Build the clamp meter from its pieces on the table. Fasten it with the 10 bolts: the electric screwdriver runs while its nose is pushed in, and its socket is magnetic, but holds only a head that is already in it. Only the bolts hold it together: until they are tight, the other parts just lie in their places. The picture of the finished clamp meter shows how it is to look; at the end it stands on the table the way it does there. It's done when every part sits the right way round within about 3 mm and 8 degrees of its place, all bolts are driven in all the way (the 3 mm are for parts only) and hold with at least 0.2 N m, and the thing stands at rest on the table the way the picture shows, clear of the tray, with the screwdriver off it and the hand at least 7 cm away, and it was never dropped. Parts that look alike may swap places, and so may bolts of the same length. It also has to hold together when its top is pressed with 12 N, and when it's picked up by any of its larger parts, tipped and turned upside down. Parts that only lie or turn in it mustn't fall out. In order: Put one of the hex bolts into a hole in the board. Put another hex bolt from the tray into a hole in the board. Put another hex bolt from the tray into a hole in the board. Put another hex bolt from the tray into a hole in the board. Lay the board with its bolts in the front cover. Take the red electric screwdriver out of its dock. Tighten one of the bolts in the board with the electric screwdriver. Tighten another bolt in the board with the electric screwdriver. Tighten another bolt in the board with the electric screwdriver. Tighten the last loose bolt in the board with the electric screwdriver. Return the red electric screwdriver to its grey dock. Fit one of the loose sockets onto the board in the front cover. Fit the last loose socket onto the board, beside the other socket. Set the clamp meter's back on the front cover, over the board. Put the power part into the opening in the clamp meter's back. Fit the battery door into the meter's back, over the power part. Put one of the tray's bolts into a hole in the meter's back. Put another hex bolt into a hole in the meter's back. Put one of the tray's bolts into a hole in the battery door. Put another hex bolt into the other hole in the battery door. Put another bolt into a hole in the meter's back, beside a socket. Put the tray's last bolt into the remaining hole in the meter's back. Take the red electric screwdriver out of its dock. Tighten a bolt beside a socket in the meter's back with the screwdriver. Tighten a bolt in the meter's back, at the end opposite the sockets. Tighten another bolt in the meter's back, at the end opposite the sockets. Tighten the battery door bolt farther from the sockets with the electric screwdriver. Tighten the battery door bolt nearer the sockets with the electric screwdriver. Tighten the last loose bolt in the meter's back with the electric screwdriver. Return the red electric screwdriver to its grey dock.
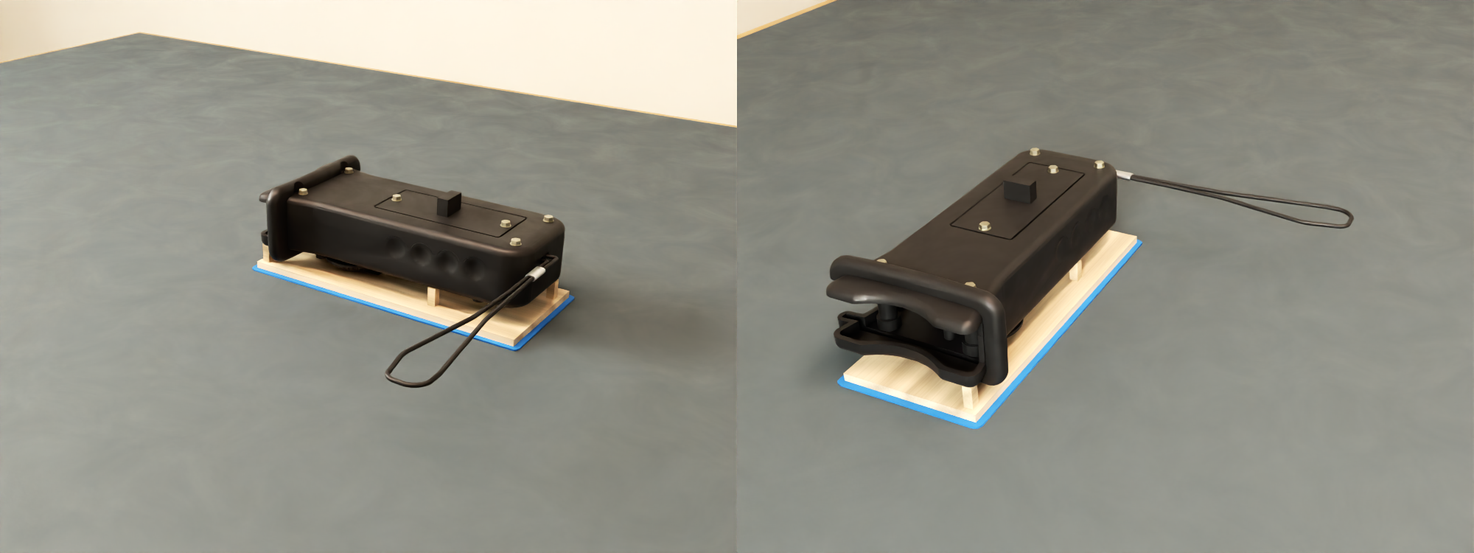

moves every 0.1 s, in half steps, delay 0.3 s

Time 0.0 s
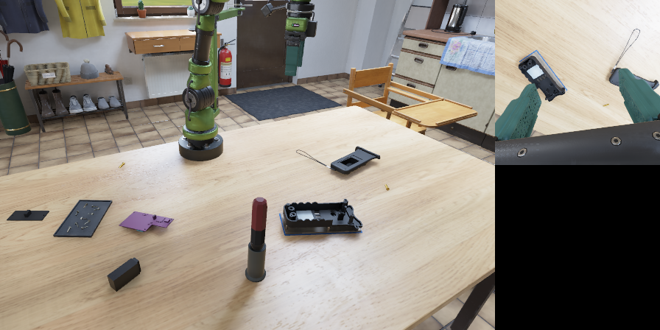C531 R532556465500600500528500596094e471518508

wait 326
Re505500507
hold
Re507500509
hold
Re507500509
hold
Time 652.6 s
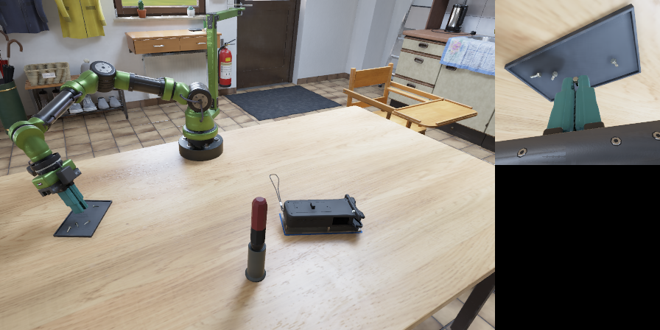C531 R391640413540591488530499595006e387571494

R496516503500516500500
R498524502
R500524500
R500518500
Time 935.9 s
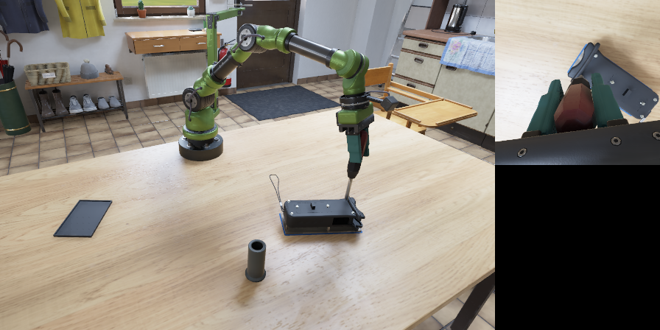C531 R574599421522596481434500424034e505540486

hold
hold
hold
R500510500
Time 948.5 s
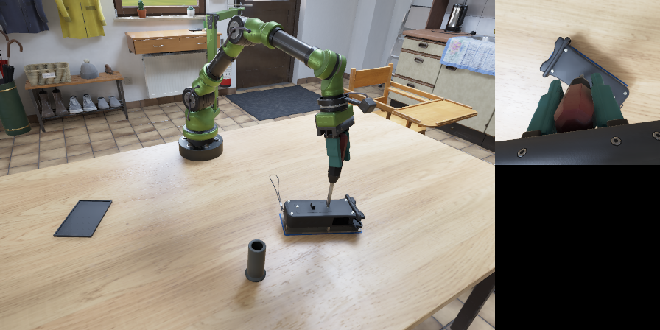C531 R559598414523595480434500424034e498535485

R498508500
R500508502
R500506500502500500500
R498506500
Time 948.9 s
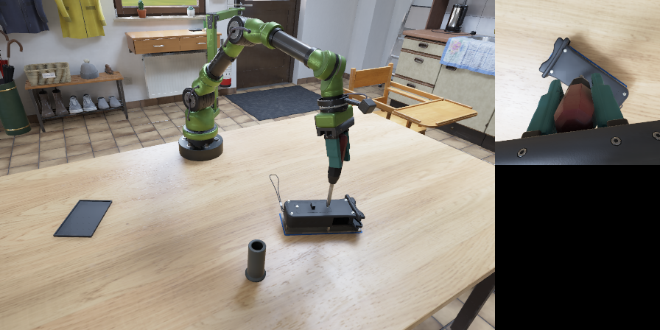C531 R559598413523595480434500424034e498535485

R498508500
hold
hold
R500508500
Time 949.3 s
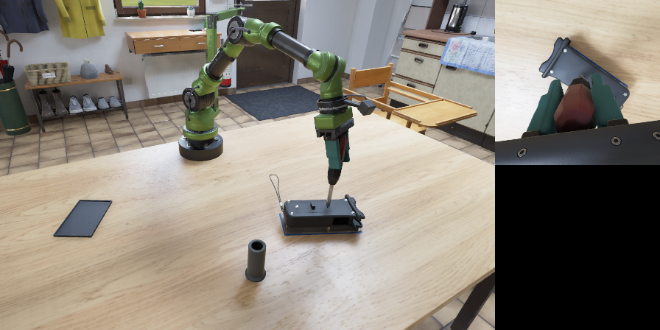C531 R559599413523595480434500424034e497535485

hold
hold
R500508502
hold
hold
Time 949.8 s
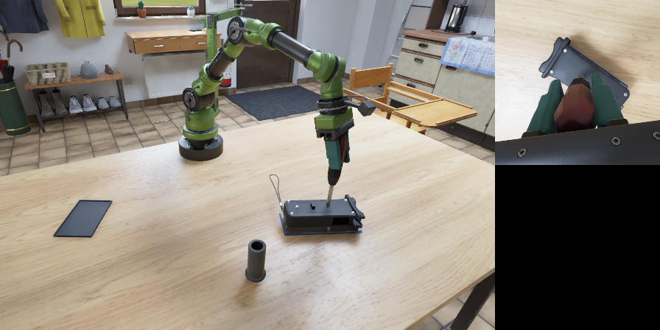C531 R559599413523595481434500424034e498535485

hold
hold
R498508502
R498510502
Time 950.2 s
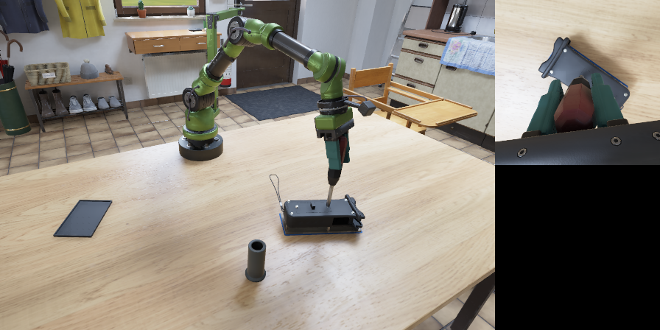C531 R559599413523595480434500424034e498535485

hold
R500510500
hold
hold
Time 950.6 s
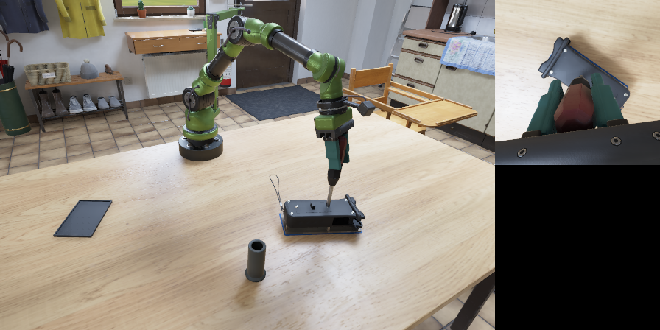C531 R559600413523595480434500424034e498535485

hold
R500510502
hold
hold
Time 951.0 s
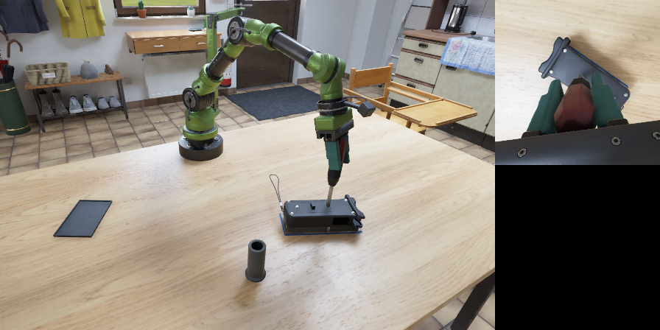C531 R559600413523595480434500424034e498535485

R498510500
hold
hold
R500510502
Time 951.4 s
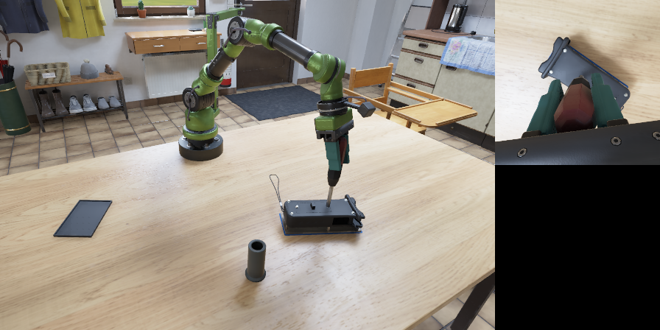C531 R559600413523595480434500424034e498535485

hold
hold
hold
R498512500
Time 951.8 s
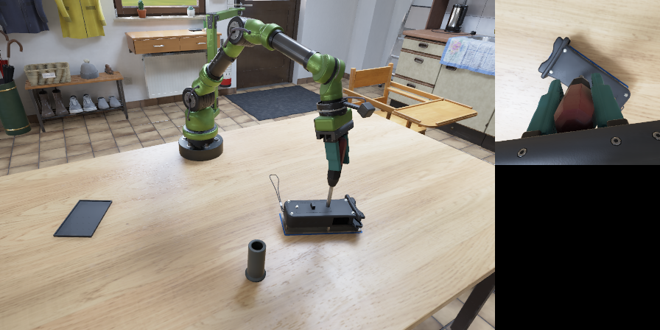C531 R559600413523595480434500424034e498535485

hold
R500510502
hold
hold
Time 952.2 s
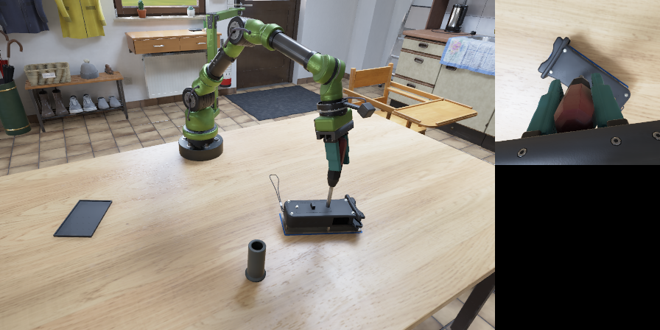C531 R559601413523595480434500424034e498535485

hold
hold
hold
hold
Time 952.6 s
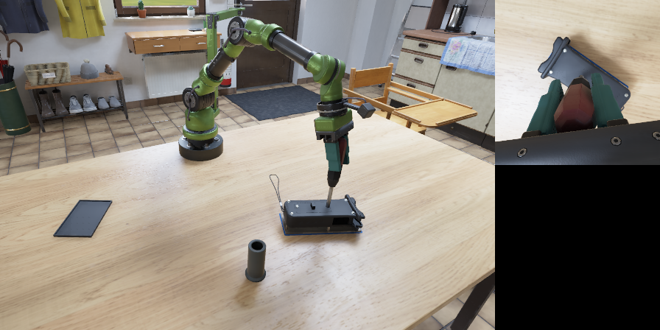C531 R559601413523595480434500424034e498535485

hold
hold
R498508500
hold
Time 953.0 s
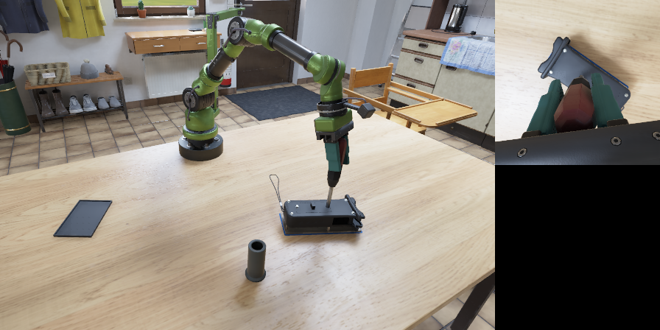C531 R559601413523595480435500424034e498535485

hold
hold
hold
hold
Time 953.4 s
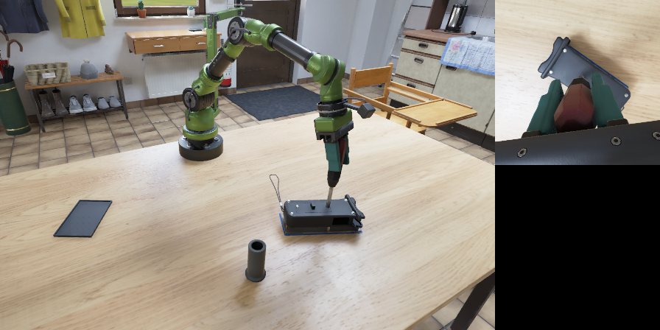C531 R559601413523595480435500424034e498535485

hold
hold
hold
hold
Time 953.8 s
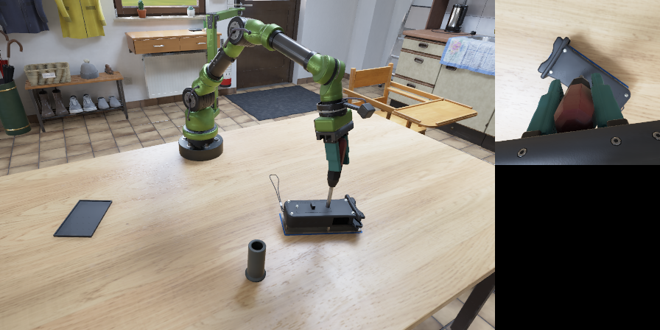C531 R559601413523595480435500424034e498535485

hold
hold
R500502502
R500494502
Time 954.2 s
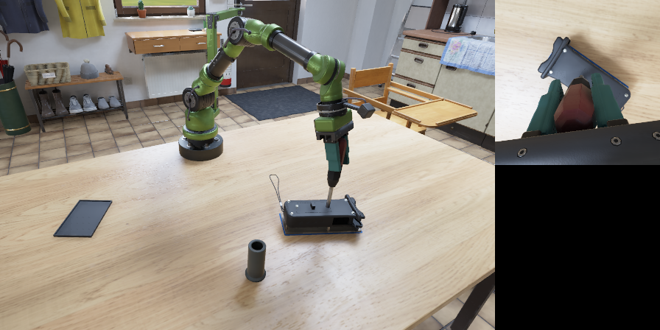C531 R559601413523595480434500424034e498535485

R500496502502496502500
R500494500502490500500
R502466502502492500500
R502436502
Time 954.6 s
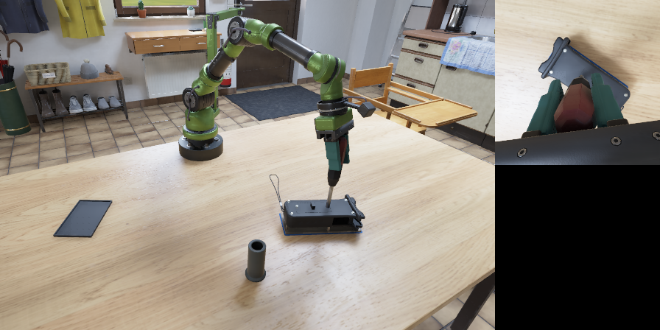C531 R559600413523595480435500424034e498535485

R490452500
R472488500498502500500
R451506500
R437510500500504500500
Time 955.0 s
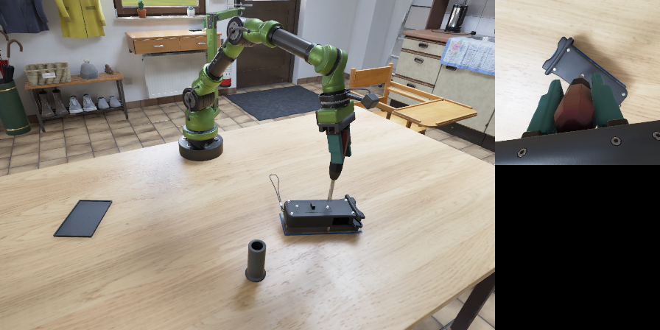C531 R559593413524596482438501421034e497535484

R431514499502506500500
R431514499
R443510499500504502500
R459506498e474488504
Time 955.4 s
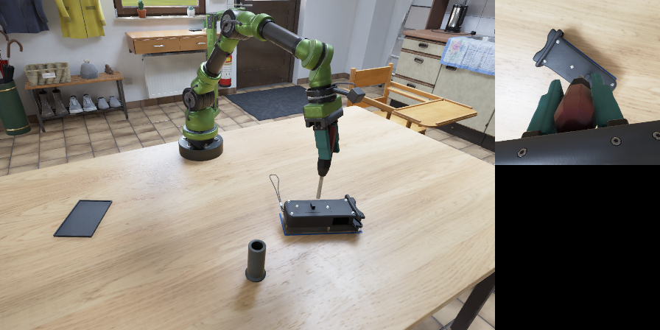C531 R550593413523595481437500423034e492530487

R478504499
hold
hold
R500498500
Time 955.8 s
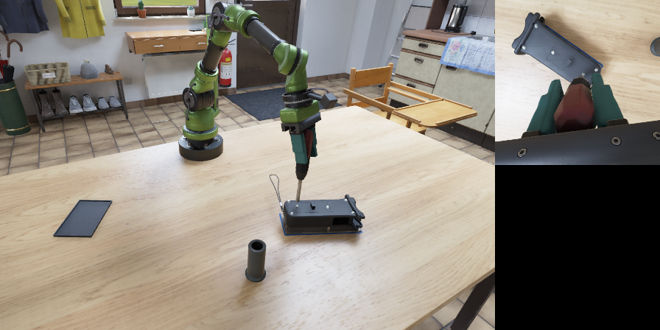C531 R537596413522596481434500425034e485526489

hold
hold
hold
hold
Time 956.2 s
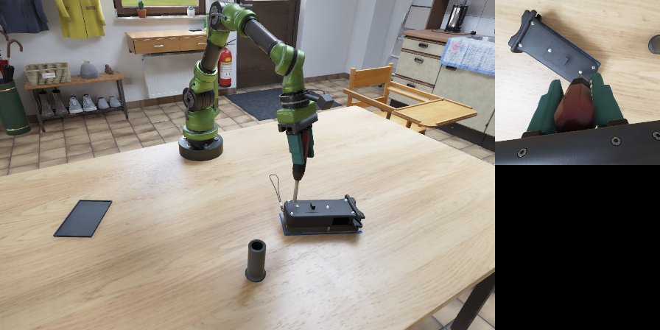C531 R536596413522596481434500425034e484526489

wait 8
R502498500
R507500495
R511502492
R507500495500500498500
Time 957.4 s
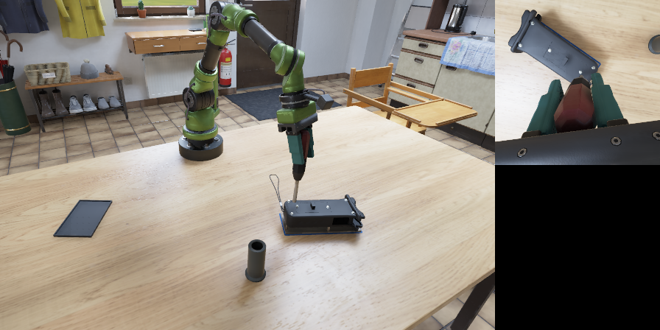C531 R536596413522596481434500425034e484526489

hold
R500500500
R500502502
hold
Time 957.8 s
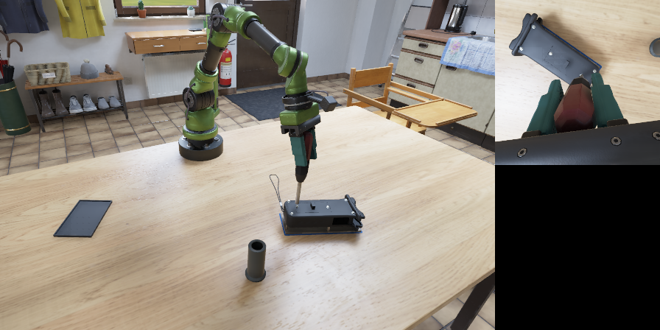C531 R538597412523595481434501425034e485527488

R500498500
hold
hold
hold
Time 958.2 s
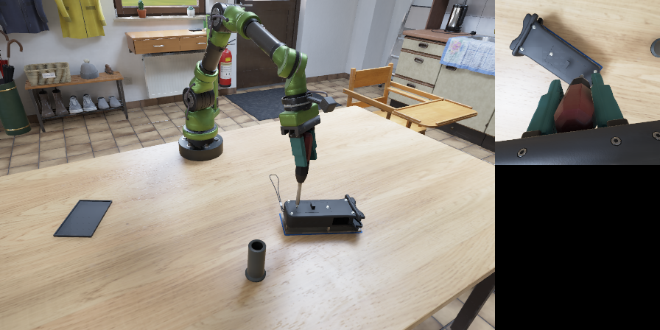C531 R538597412523595481434501425034e485527488

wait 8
R500496498
hold
R498496498
hold
hold
hold
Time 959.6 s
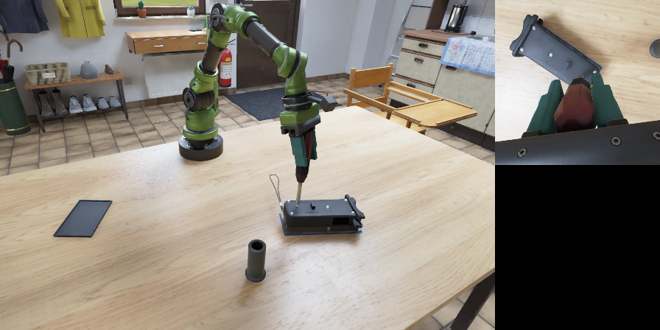C531 R538597412523595481434501425034e485527488

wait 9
R500502500
R500504500
hold
R500500500
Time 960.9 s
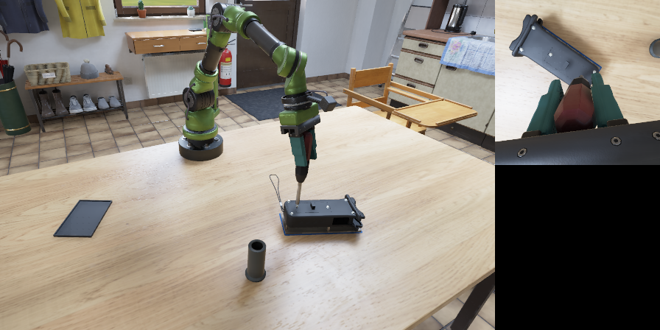C531 R538597412523595481434501425034e485527488

hold
R500500498
R500500498
hold
R500500500
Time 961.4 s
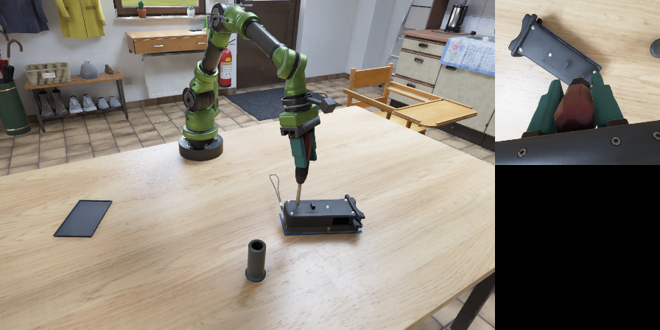C531 R538598412523595481434501425034e486527488

hold
R500500500
R500500500
R500502500
hold
